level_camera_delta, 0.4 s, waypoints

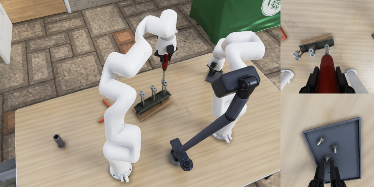R 510 1220 1118, -8 99 -8, 76 1 -65, 11. L 122 859 901, 1 100 -1, 94 0 35, 34. Camera 1256, -2 80 61, 100 2 0

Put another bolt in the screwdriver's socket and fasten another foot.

R499506499500500500500 L500499500500500500466
